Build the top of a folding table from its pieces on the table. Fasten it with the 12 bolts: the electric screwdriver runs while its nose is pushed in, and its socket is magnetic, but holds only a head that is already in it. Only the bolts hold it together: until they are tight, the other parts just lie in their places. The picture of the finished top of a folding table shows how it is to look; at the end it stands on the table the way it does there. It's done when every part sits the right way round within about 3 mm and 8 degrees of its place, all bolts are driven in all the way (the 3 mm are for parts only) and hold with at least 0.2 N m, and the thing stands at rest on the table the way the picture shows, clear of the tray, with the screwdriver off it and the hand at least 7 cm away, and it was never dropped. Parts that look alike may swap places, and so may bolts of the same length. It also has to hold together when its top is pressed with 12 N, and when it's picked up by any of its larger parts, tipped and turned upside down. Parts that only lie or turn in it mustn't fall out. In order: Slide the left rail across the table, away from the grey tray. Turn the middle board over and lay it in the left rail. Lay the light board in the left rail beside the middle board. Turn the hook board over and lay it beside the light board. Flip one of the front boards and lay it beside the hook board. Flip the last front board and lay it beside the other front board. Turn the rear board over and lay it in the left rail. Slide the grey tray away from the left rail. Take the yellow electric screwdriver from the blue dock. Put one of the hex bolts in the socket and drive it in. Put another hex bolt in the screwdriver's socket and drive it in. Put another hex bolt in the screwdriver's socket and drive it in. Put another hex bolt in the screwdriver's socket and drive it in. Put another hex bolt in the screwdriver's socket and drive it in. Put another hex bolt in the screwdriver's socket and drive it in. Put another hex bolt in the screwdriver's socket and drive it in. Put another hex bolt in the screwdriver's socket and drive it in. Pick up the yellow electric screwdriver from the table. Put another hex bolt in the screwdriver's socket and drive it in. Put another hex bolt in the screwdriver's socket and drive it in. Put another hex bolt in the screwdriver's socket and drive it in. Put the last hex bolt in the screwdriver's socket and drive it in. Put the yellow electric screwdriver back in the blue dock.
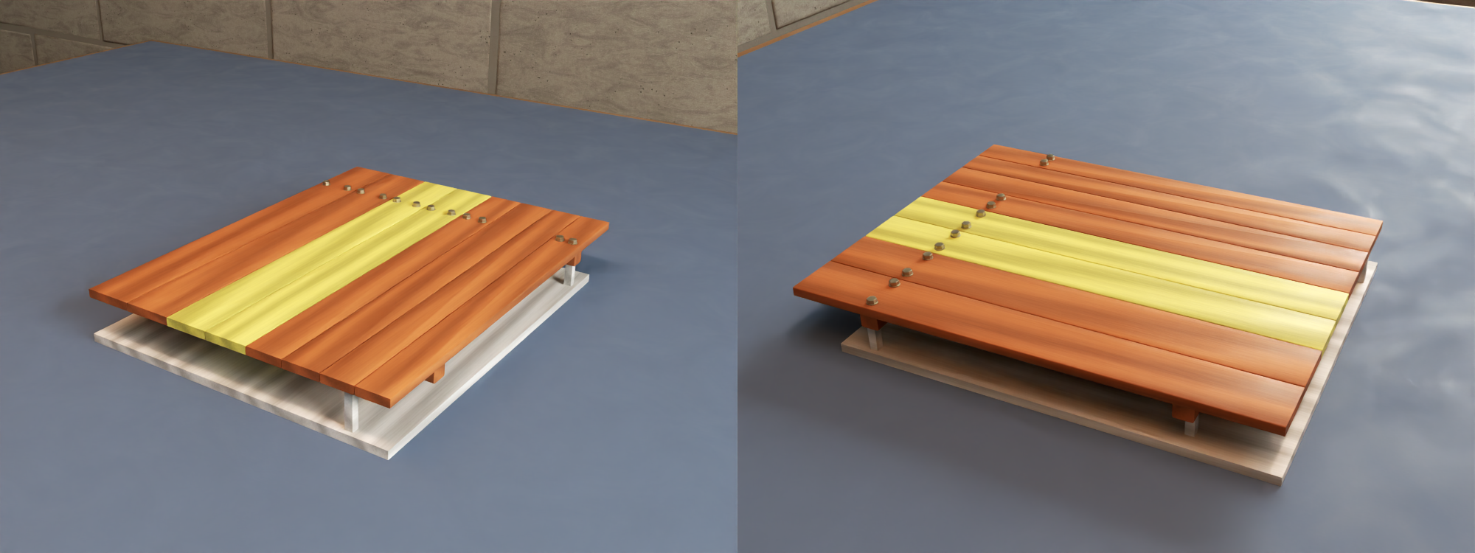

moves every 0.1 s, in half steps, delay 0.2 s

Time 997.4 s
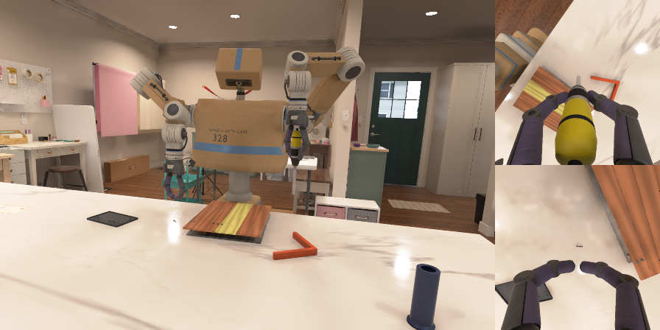C510 R433576509500600499574500432006t500488630i500511630e403474540 L536530498504600504552501414025t500521645i500480646e584453524

hold
hold
hold
hold
hold
hold
hold
hold
hold
hold
R498500504
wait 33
R498500502500498498500
R498502502500488498500e494512496
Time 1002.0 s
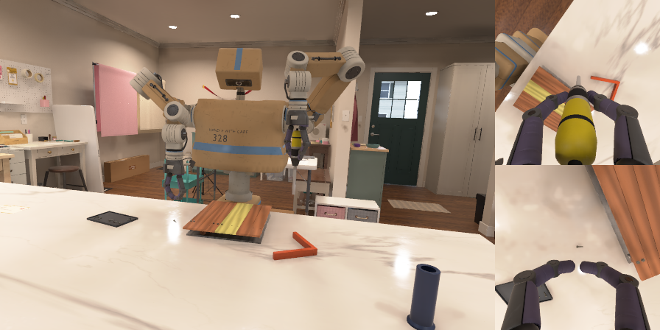C510 R433576509500600499574500432006t500488630i500511630e403474540 L536530498504600504552501414025t500521645i500480646e584453524

R500506502500474500500
R502514500502454498500
R502520498504434498500e503528488
R500526498504418498500e505538486
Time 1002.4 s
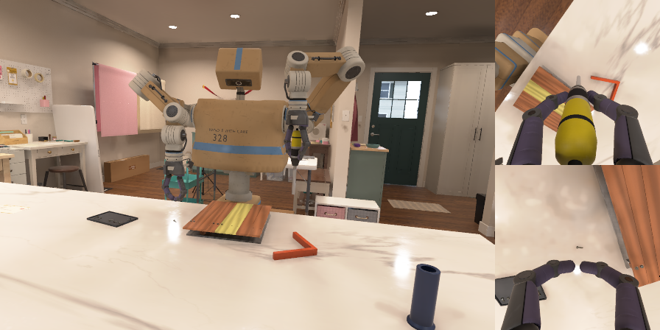C510 R433577509500600499580499440006t500488630i500511630e402475540 L536530498504600504552501414025t500521645i500480646e584453524

R502530498506408498500e513536485
R502532500506402500500e523534484
R504530500506404500500e527532484
R504528498504410502500e529532486
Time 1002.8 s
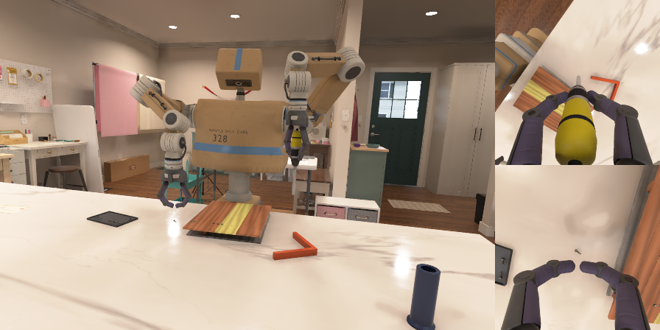C510 R435584506501600505600499502006t500488630i500511630e404482537 L536531498504600504552501414025t500521645i500480646e584453524

R502524498504418502500e527530488
R502520500502436502500
R500512502502456502500
R500504502500476502500
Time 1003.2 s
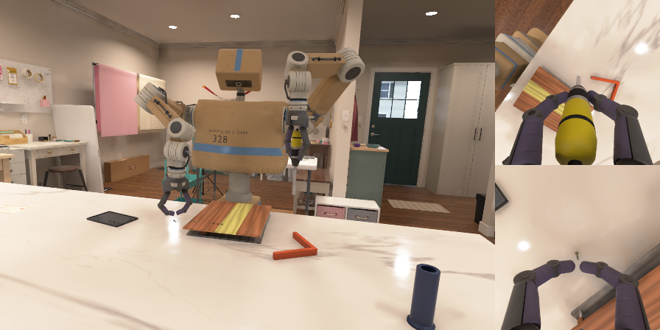C510 R437591505496600508579498561006t500488630i500511630e409488534 L536531498504600504552501414025t500521645i500480646e584453524

R500498502
hold
hold
R498498502
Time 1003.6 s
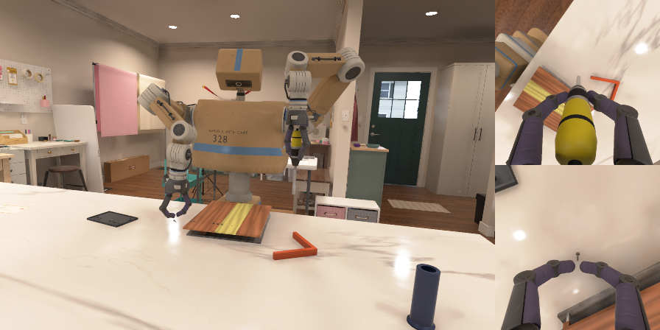C510 R438592505494600508569499572006t500488630i500511630e412488534 L536530498504600504552501414025t500521645i500480646e584453524

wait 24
Li500533484
R498502504e496514496
R498510504500498500500
R500516504
R500518504e498526496
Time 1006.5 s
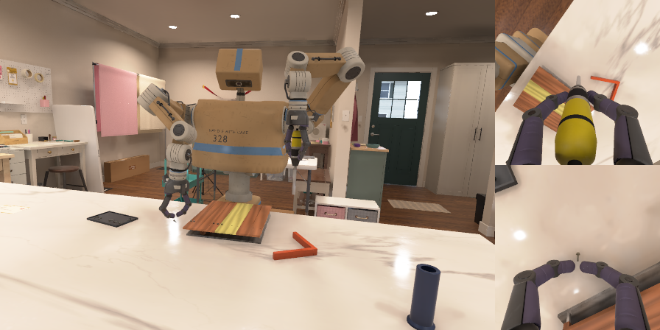C510 R438592505494600507569499572006t500488630i500511630e411489534 L536530498504600504552501414025t500521645i500480646e584453524

R500514502
R498510502
hold
R498502502
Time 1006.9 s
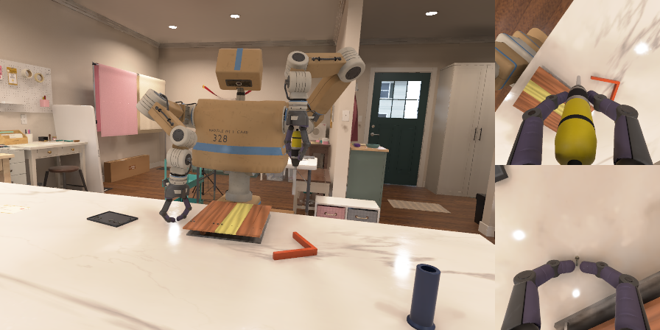C510 R438596505494600508569499573006t500488630i500511630e411494533 L536531498504600504552501414025t500521645i500480646e584453524

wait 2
Rt500501500i500498500
R500502504t500503499i500495498
R500504504t500505497i500493496
R500506502t500504498i500493497
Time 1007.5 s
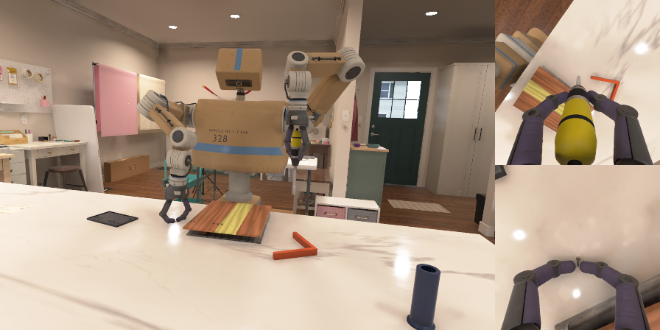C510 R438597505494600507569499573004t500489629i500510630e411494533 L536530498504600504552501414025t500521645i500480646e584453524

Rt500503499
hold
hold
hold
hold
